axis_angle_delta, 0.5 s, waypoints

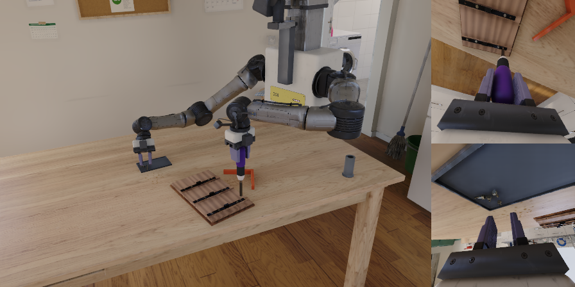R 687 -282 45, 26 51 -82, -89 45 0, 28. L 524 191 211, 0 -1 -100, -100 -2 0, 34. Base. Camera 1193 999 763, -52 -74 -43, -81 59 -4

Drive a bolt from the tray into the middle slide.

right position: 0.0 0.0 0.0
left position: 0.1 0.0 -0.8; gripper: 0.1
